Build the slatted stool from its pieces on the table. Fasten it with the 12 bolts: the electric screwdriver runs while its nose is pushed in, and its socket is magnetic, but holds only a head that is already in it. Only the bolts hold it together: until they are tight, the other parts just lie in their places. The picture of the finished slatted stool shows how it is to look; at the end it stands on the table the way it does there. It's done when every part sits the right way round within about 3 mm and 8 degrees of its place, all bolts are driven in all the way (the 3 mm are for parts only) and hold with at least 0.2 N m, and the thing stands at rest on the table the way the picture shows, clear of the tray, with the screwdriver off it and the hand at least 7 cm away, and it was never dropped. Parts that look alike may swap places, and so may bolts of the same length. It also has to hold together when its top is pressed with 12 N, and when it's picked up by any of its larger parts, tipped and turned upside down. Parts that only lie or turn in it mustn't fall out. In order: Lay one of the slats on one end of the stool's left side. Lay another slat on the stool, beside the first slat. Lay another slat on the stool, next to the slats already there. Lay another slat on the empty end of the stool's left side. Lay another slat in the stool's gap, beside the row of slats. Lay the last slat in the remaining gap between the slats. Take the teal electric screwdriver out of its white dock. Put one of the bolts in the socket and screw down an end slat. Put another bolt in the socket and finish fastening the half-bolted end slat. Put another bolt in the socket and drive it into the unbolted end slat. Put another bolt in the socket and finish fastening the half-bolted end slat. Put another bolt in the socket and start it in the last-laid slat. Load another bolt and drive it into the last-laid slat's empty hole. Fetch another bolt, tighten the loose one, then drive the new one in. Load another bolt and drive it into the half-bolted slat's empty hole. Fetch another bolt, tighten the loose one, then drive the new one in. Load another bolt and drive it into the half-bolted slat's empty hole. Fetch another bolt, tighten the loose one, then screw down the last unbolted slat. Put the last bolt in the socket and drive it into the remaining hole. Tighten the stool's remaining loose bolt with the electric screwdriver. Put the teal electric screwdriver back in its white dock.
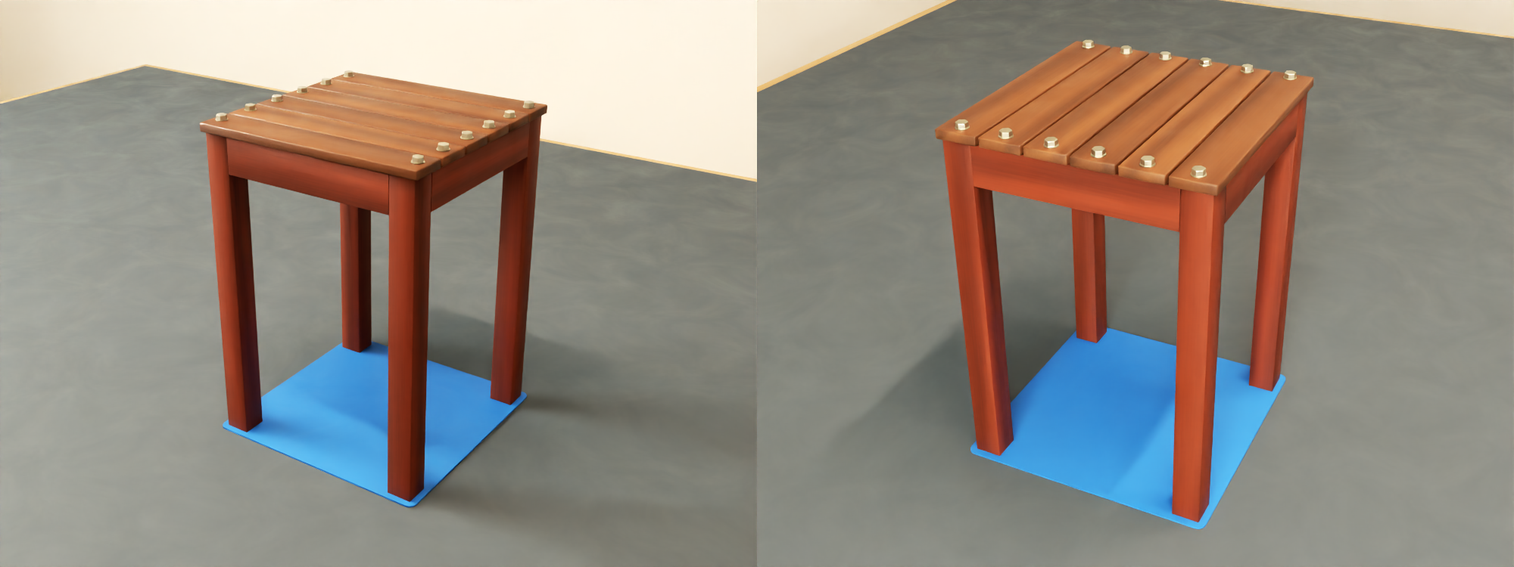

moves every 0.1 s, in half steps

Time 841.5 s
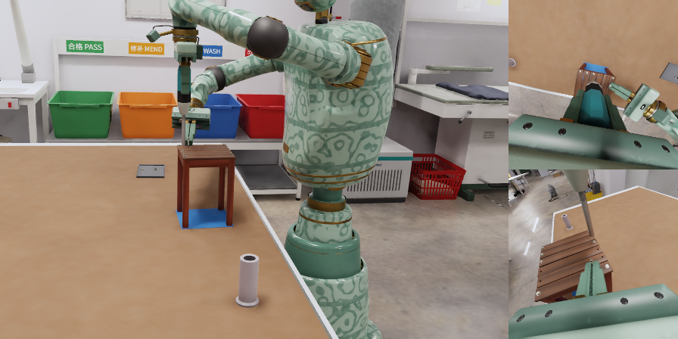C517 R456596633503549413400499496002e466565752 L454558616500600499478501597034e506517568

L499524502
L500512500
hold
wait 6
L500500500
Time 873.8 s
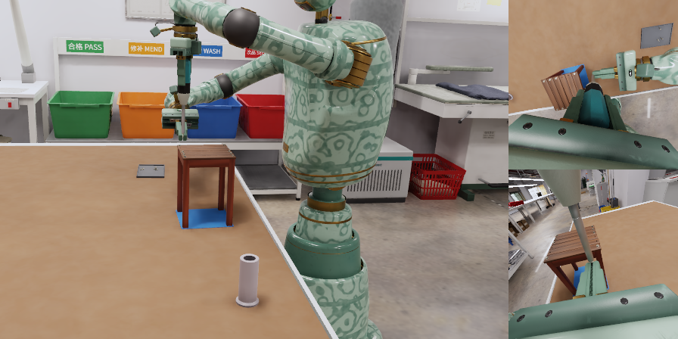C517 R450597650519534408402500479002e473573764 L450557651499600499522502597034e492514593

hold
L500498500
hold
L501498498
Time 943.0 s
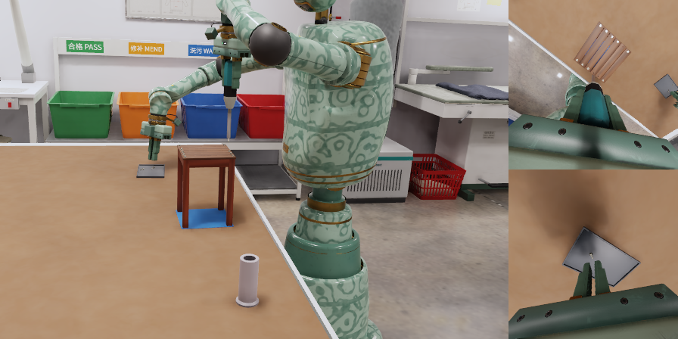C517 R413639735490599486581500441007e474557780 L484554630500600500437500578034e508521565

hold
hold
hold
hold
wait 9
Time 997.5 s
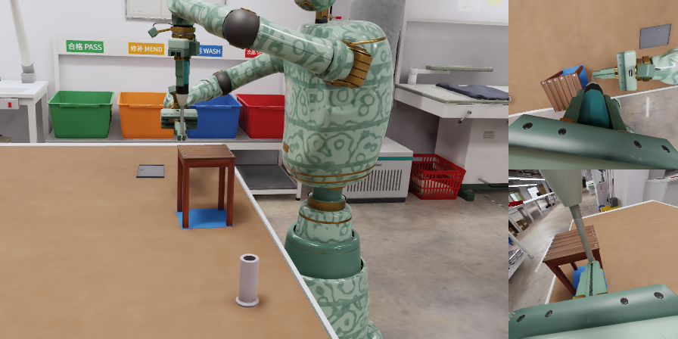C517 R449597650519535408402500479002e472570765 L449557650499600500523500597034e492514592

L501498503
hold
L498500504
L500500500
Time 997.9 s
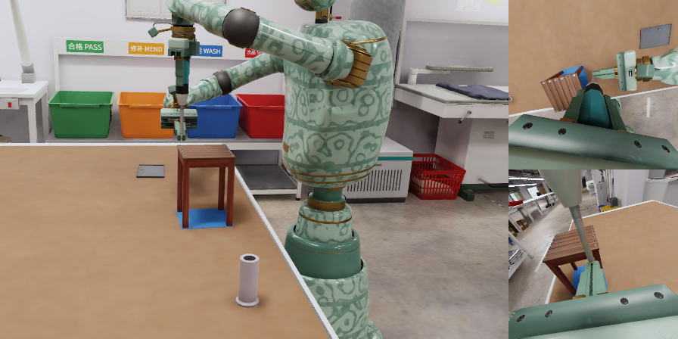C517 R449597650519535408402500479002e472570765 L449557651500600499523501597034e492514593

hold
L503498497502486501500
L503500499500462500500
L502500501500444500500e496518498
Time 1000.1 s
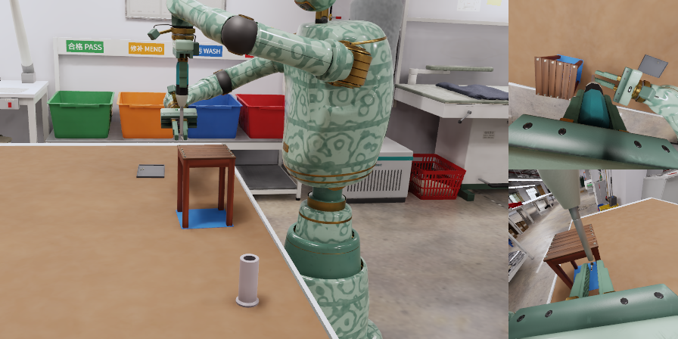C517 R448597653518536409402505482005e472569767 L449558650500600501478499598034e491518592

R474524552528532451500 L502492501
R468532556535542437500 L502488501
R466536555541548429500 L503486488
R467536558543550425500 L506484472
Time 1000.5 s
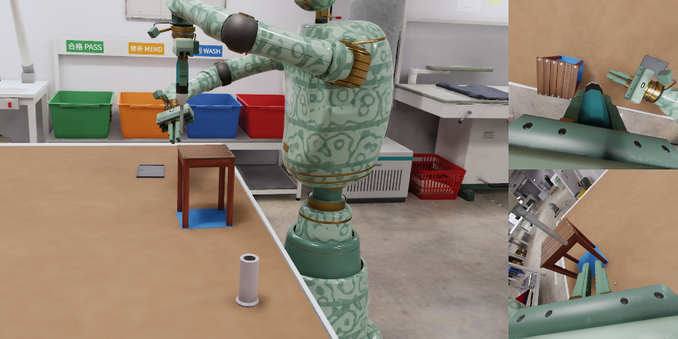C517 R442603664512551415412545515009e471561772 L449557650500600500478500598034e491516592

R467534558542556427500 L507484450
R469534559539560432505e488450508 L506488433
R466534561538566436500 L507492426
R463534562536572439500 L509494427498500499500
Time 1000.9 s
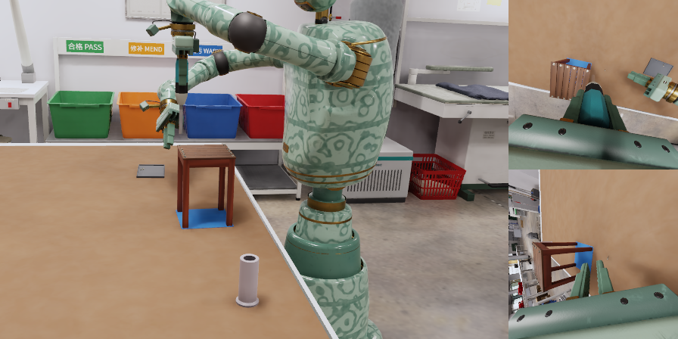C517 R435611677508568427460569560014e469551774 L450555637499600501478499598034e496516582

R465534563537574442497 L508494442
R468536562536576444500 L509496460
R466536561534578449500 L505496478
R466534561532582453500
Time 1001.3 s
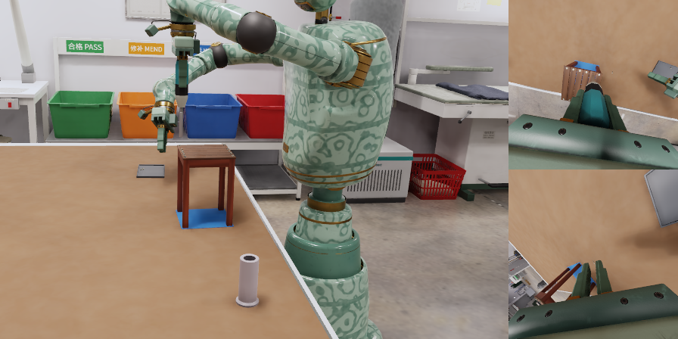C517 R427619690503583444526554580011e467545773 L451555628500600500478500598034e500515576

R465532563531586459500
R465532563529590465500
R463532562529590469500
R465532563528592471500
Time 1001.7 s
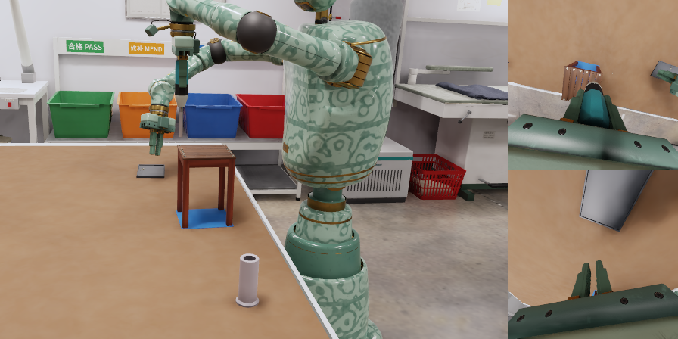C517 R420626703497593463582524552011e466542770 L451555628500600500478500598034e500515576

R464530561526594477500e488486473
R463532562523596482500
R466530561521596488500
R468528562520598494500
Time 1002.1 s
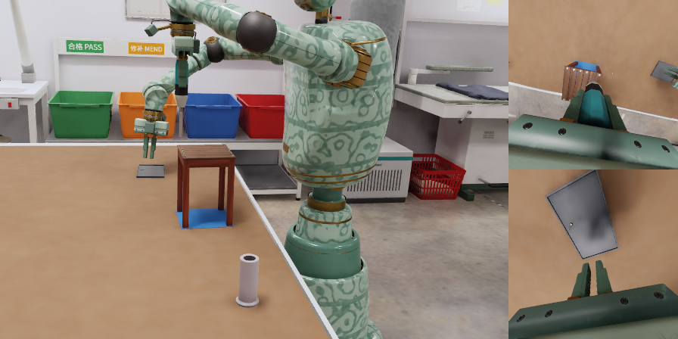C517 R412633716492598483599506490011e464540765 L451555628500600500478500598034e500515576

R468528562521594498500e494516480
R469528559520590500500
R478522545515572500500e496530479
R484514530511550500500
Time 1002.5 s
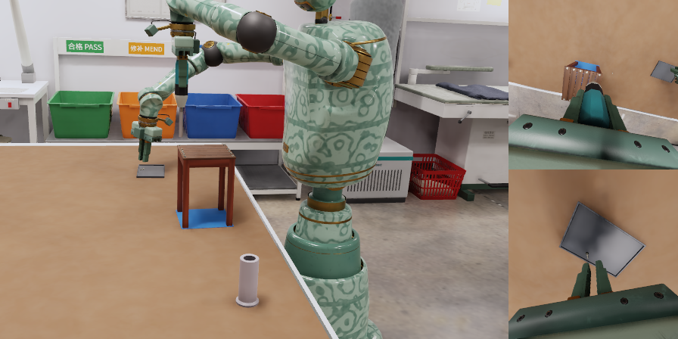C517 R405638728488599503575510434011e463545761 L451555628500600500478500598034e500515576

R493508516507526499500
R499502506503510499500
hold
hold
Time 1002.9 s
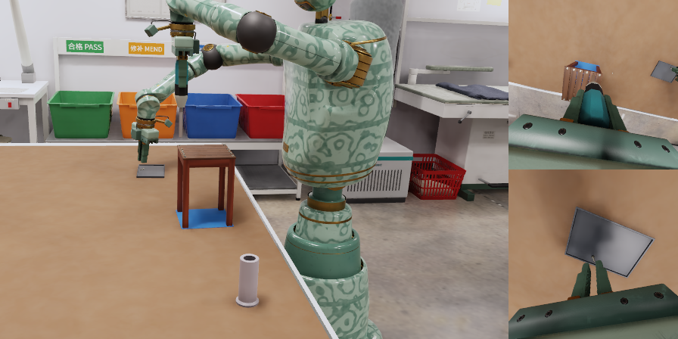C517 R404639730490599507566512426011e462546759 L451555627500600500478500598034e500515576

hold
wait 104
R501496498500498500500
R503484499502486501500
R504466495503470499503
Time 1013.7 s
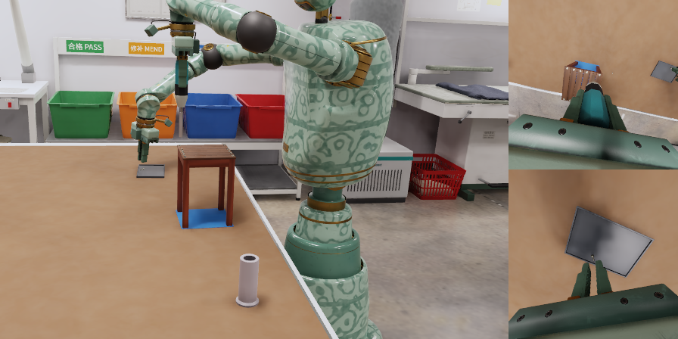C517 R404638730489599507569512429011e462545759 L451555628500600500478500598034e500515576

R506438492505446498500
R508416486508424497495
R507400484509410495500
R510394483509406495500
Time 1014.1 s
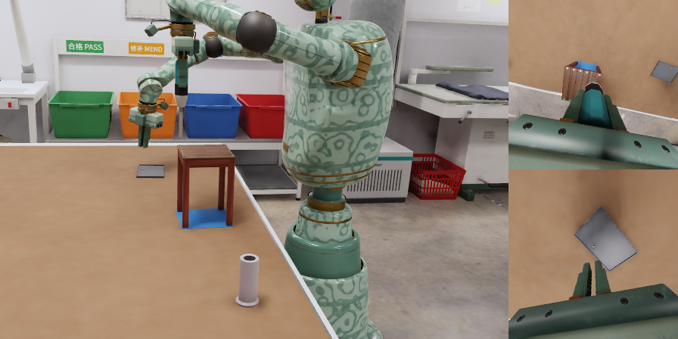C517 R405623727488599506595513472008e463534763 L451555628500600500478500598034e500515576

R510394483511404496500
R512396483511402494500
R511394485511402494500
R512392488509402495500
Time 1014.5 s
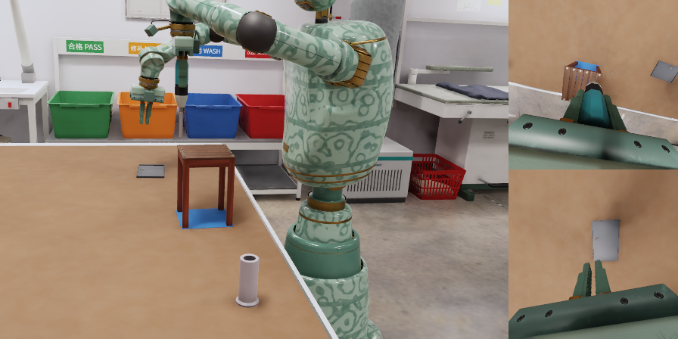C517 R407601724487599505591510541008e465521766 L451555627500600500478500598034e500515576

R516398485511404496500
R520408476511404496500
R528434458511402496500
R534458439512402499500
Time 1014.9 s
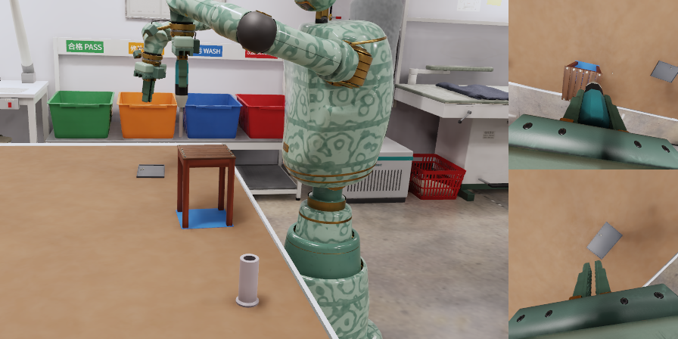C517 R411582718487599503543503590008e468510766 L451555628500600500478500598034e500515576

R544482421512404499500e497472463
R551492411512404499500
R555498406512404499500
R555500406509404500500
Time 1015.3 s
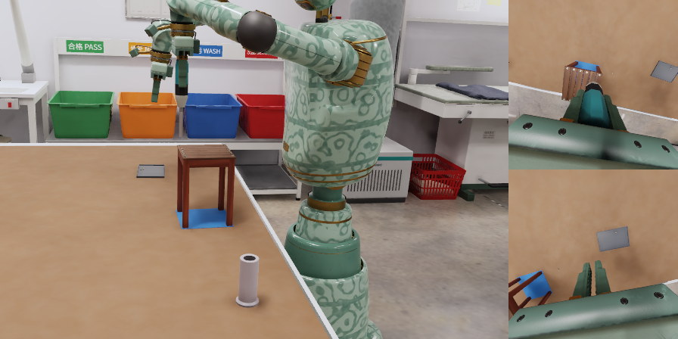C517 R421580700486599502474494596008e467505758 L451555627500600500478500598034e500515576

R555500406509404500500
R559498408511402500500
R559498408513402501500
R556500409511404500500
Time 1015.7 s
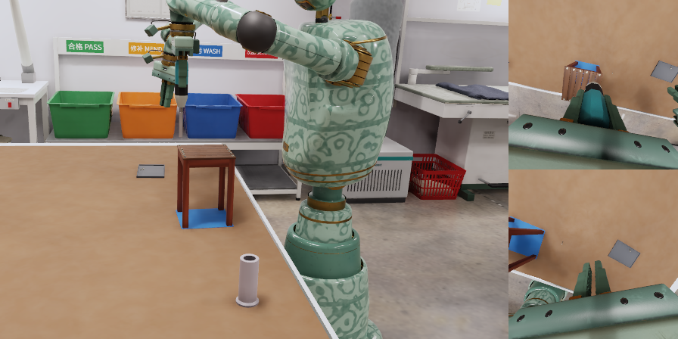C517 R433580681485599500418487555008e466503745 L451555628500600500478500598034e500515576

R550514419511404500500
R541530433511404500500
R530556452513404501500
R519580467512404503500
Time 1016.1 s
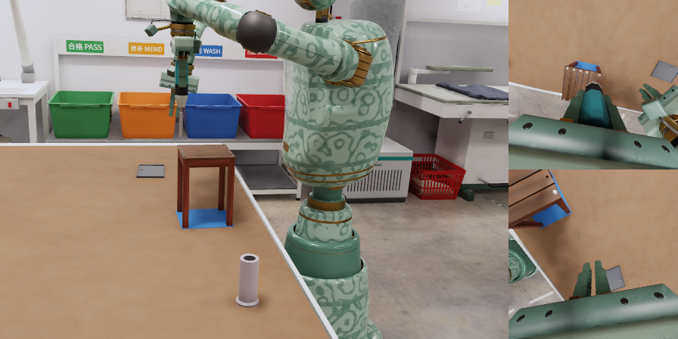C517 R441587666485599499402485488008e464506733 L451555627500600500478500598034e500515576

R514596480512404503500
R509602484512404503500
R508602488514404504500
R509602489513404506500
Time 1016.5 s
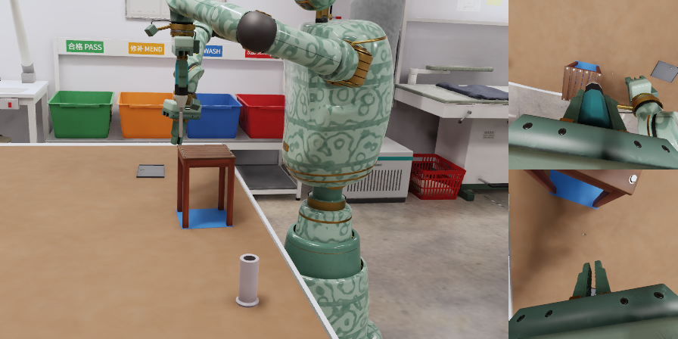C517 R444608662484599497434487426008e462517726 L451555628500600500478500598034e500515576

R509602489513404506500
R512602488512404503500
R511598485512408503500
R511590485511416505500e502568472
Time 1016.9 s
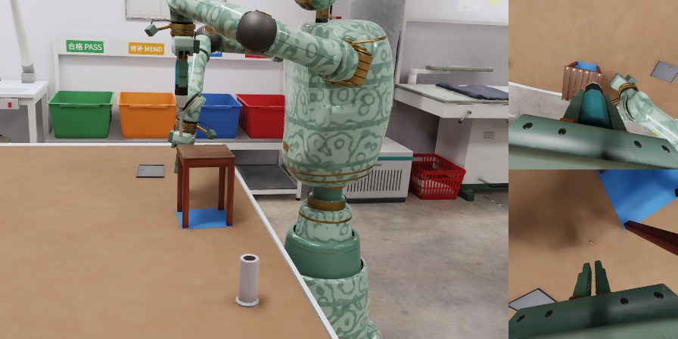C517 R446629659484599495496495400008e461530719 L451555628500600500478500598034e500515576

R508570488508436506500
R505548494505456504500e501544492
R501522498504478502500
hold
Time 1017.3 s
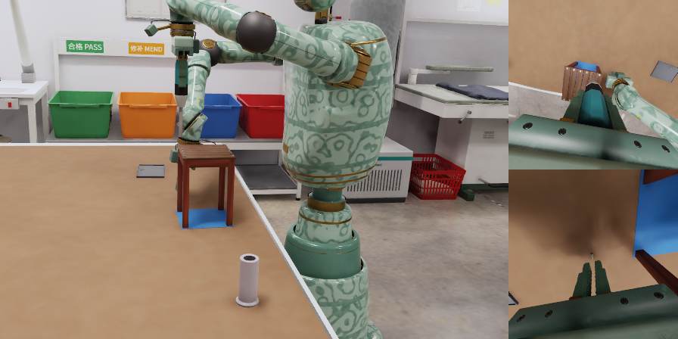C517 R447641658484598495531500405008e462540716 L451555628500600500478500598034e500515576

hold
hold
hold
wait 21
R500502500
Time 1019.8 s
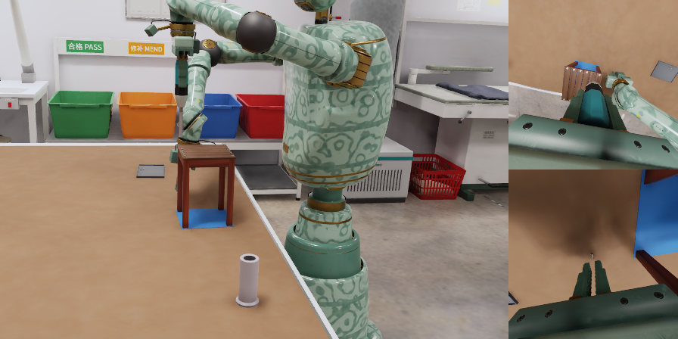C517 R447641658484599495531500405008e462540716 L451555627500600500478500598034e500515576

R500508500499502502500
R498516499497506501500
R496524498498508499500e501534507
R494526499500506500500
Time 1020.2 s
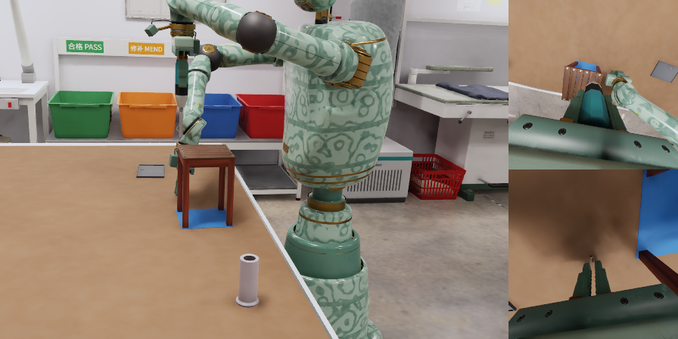C517 R446645657484599495527499404008e462544716 L451555627500600500478500598034e500515576

R496522500500504500500e503532503
R498516499499502502500
R500510500499502502500
hold
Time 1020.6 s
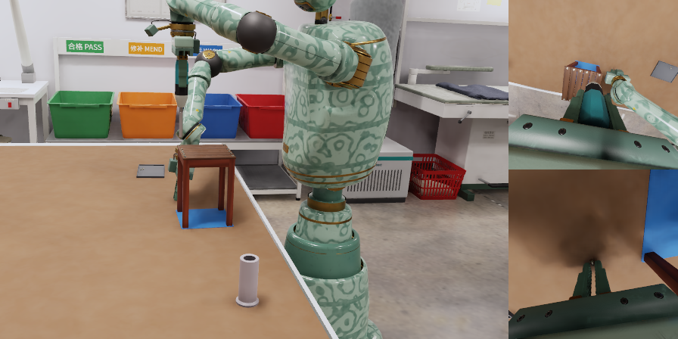C517 R445648657483598495525499403008e463548716 L451555628500600500478500598034e500515576

R500500500
hold
hold
hold
hold
hold
hold
R500500500500500500492
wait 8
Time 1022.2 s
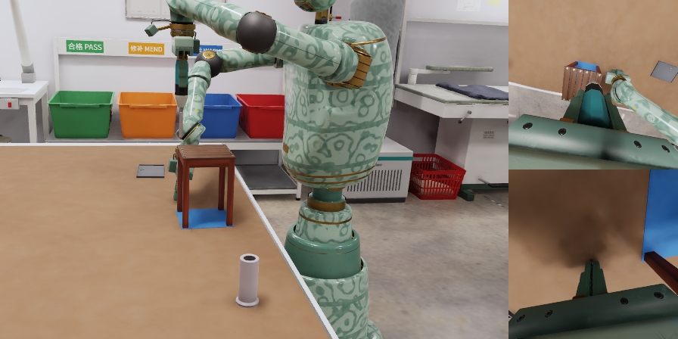C517 R445648657483598495525499403002e463548716 L451555627500600500478500598034e500515576

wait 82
R502498501
R502492501
R502480501
R504460502498502499500
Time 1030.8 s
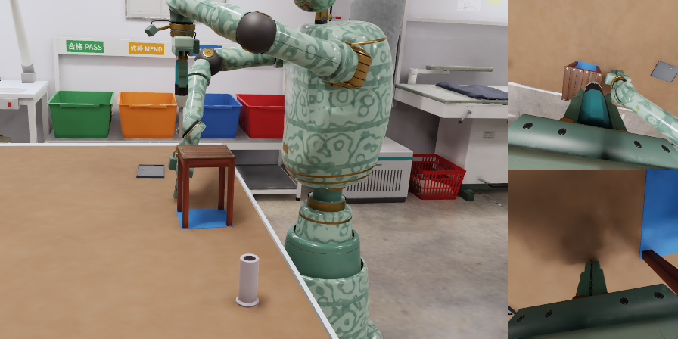C517 R445645657483598495525499403002e462547717 L451555627500600500478500598034e500515576

R506444501493506497500
R505434498482520492500
R506432492468536483500 L501496503
R508436488455550473500 L501494513500506500500
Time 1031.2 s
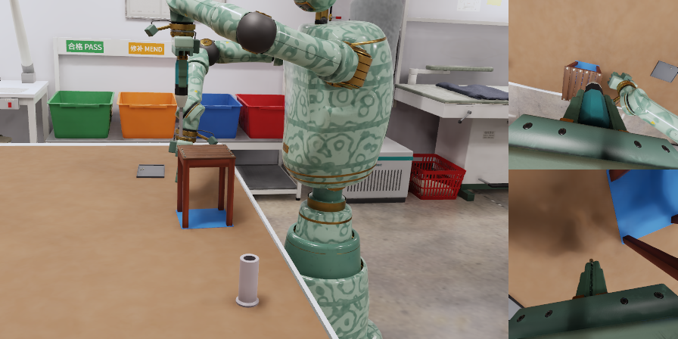C517 R446632656488598481506482402002e460540726 L451555628500600500478500598034e500515576

R507438485446560465500 L500490529500516500500
R507438485443566457500 L497486551499530502500
R505438485443566450500 L492482567499540502500
R505438485447562443500 L492480576500544500500
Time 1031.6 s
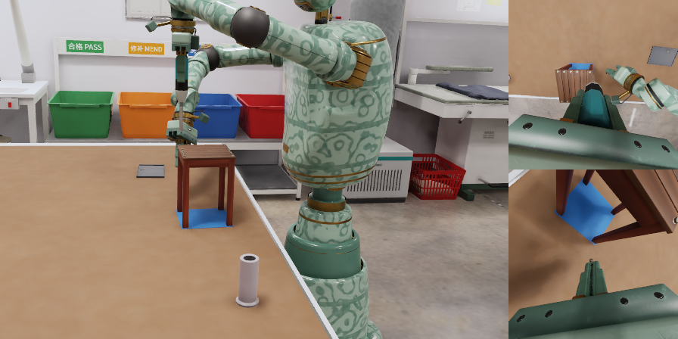C517 R448619653501585447453454425002e460546747 L450552639499600499501501600034e497513583

R507438485447556437500 L494480572500542500500
R507434485451550429500 L495486555502532501500
R505434489453546424500 L498490534502520501500
R504436491458538424500 L500492515502510501500
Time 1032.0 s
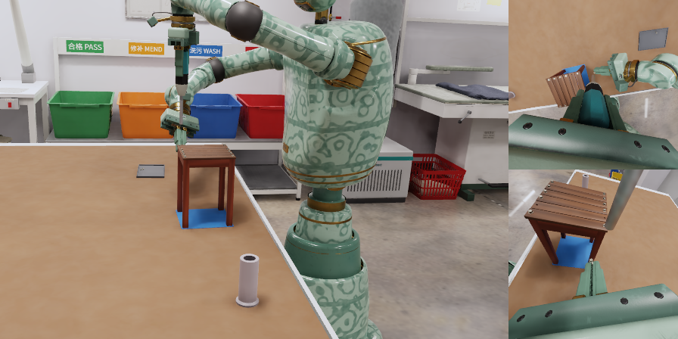C517 R449605650514558420412470463002e465558760 L449550649499600500522500598034e493510593

R504440491462532428500
R503454493471522443500
R503470497480514462500
R503486499489506482500
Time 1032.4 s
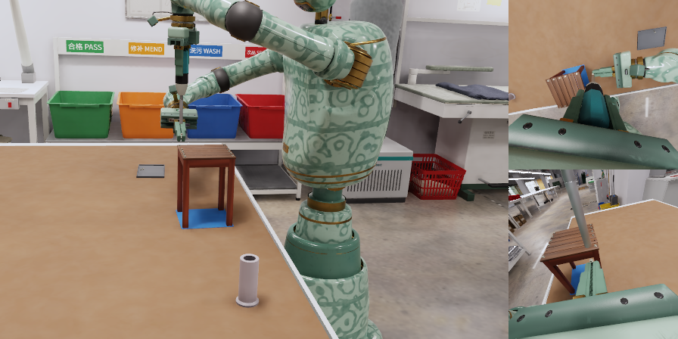C517 R449597649519536409402499479002e470567764 L449550649499600500522500597034e493510593

R503496499496502494500
hold
hold
hold
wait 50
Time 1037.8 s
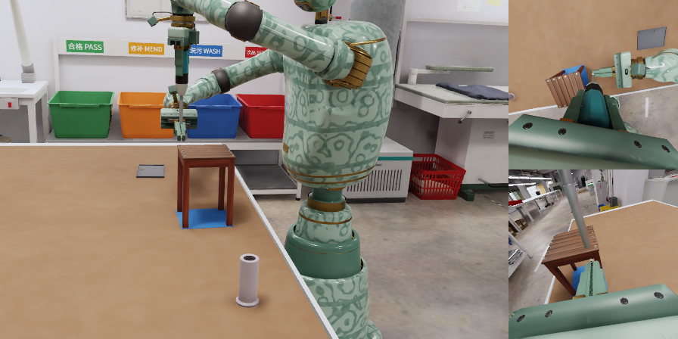C517 R449597649519535408402500480002e471568764 L449550649499600500522500597034e493510593

L503502499
L503512499
L502522501
L504528502
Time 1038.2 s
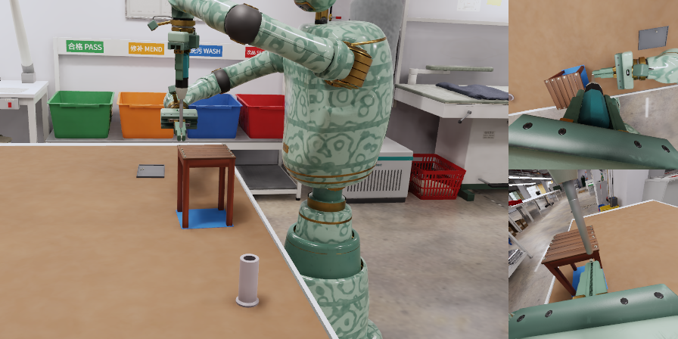C517 R449597649519535408402500480002e471568764 L449554649499600500522500597034e493511592

L504526500
R502496501 L504514500
L503504499
hold
hold
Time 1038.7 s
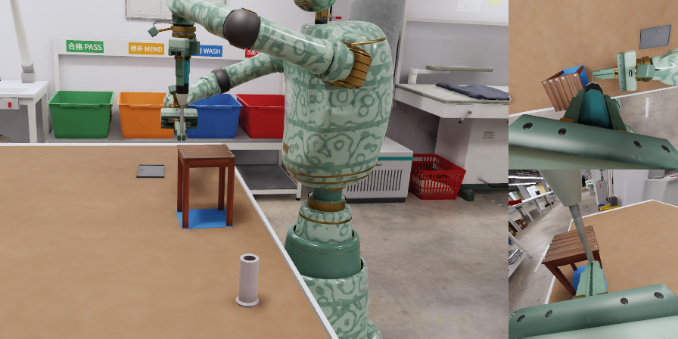C517 R449597649519535408402500480002e471568764 L449557649499600500522500597034e492514591

L502498501
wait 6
L500498500
hold
L501498498
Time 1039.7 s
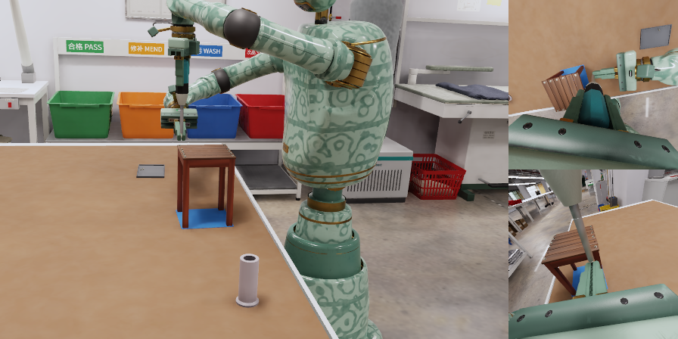C517 R449597649519535408402500480002e470568764 L449557649500600500522500597034e492514591

R502498501 L503498499
L504498500
hold
L504498502
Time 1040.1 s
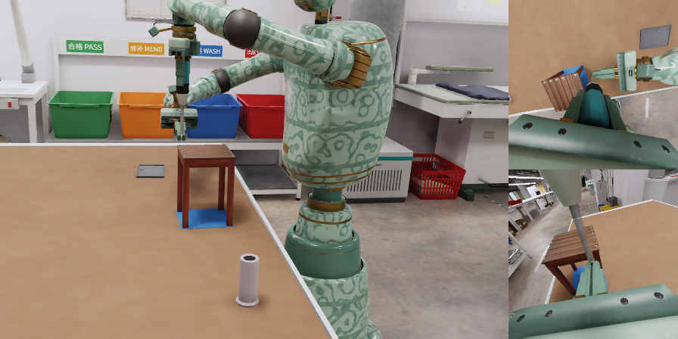C517 R449597649519535408402500480002e471568764 L449557649499600500522500597034e492514591

hold
L501498503
hold
L499498502
L500498500500500500500
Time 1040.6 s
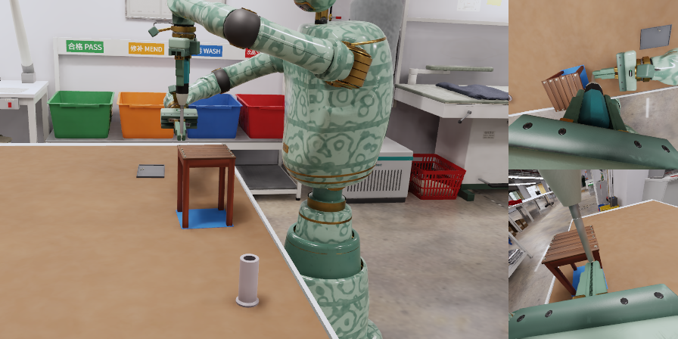C517 R449597649519535408402500480002e471568764 L449557649499600500522500597034e492514592

L503498499
L503498499500482500500
L502498501500458500500
L501500503500442500500
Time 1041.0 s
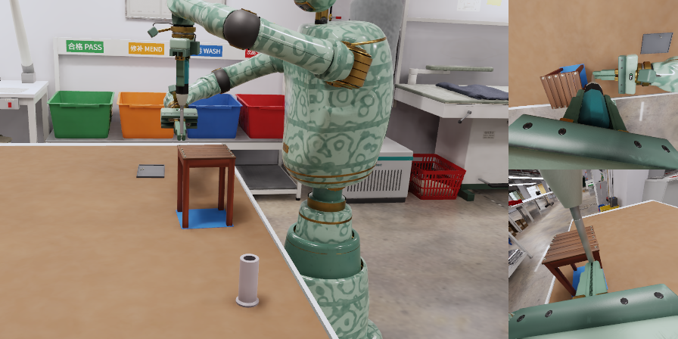C517 R449597649519535408402500480002e471568764 L449557649500600500508500600034e492514591

L503498503500438500500
L504498502500456500500e496514500
L503498499501480498500
L502498501
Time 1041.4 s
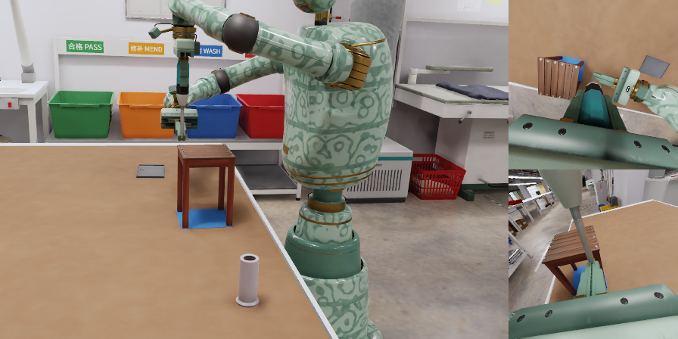C517 R449597649519535408402500480001e470569765 L449558649499600500477500597034e491517592

L502496501500500500500
hold
hold
hold
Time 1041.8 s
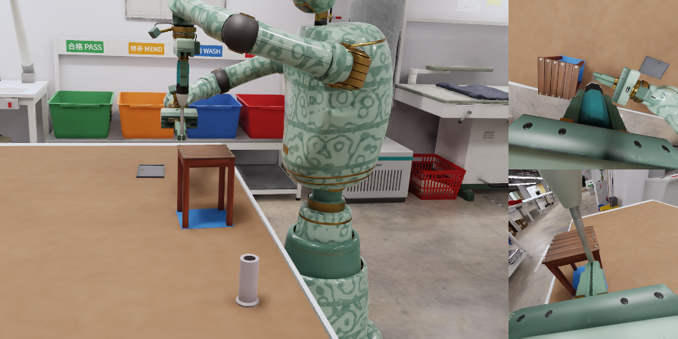C517 R449597649519535408402500480002e470569765 L449557649499600499477500597034e491517592

hold
hold
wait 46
R500500500500500500514
R500500500500500500507
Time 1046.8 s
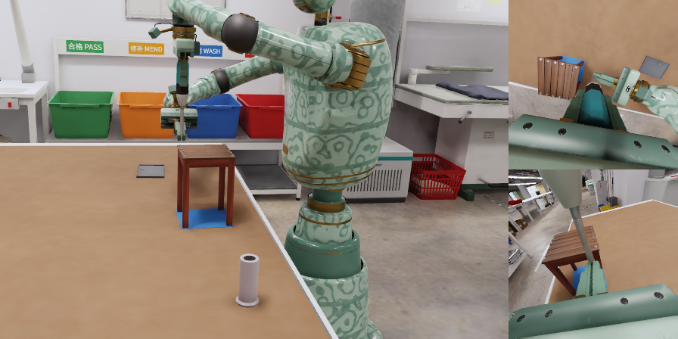C517 R449597649519535408402500480003e470569764 L449557649499600499477500597034e491517592

hold
hold
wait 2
R501498503
R500498509501502498500 L502492501
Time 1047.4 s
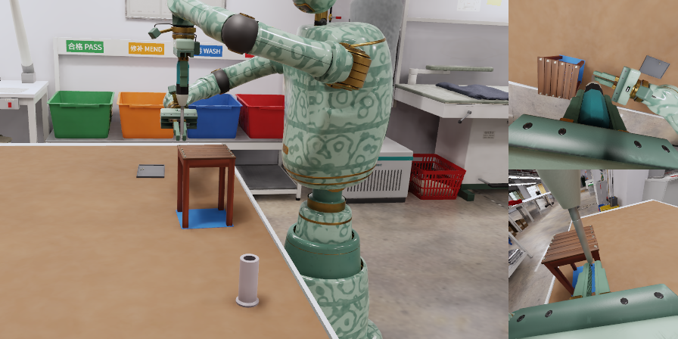C517 R449597649519535408402500480007e470569765 L449557649499600500477500597034e491517592

R495500520504506491505 L502486495
R485506533512514477500 L505484480
R478516545522526462500 L506484463
R473528551532538444500 L508486444
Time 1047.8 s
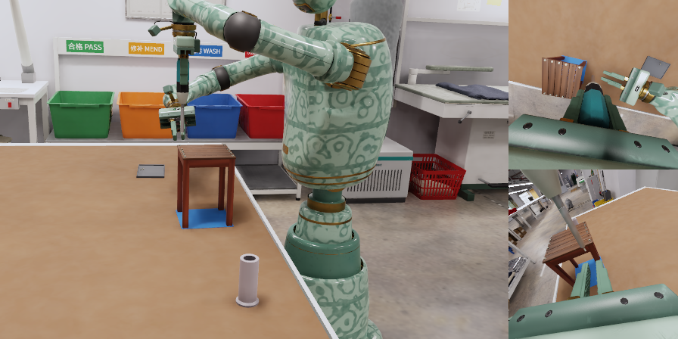C517 R446599656515540410402517491012e471565769 L450555646499600500477500597034e493515589

R469532559539546432500 L508490433
R465534563542550427500 L508494429
R465534563542552427500 L509496436499500497500
R466536561541556429500 L508496453
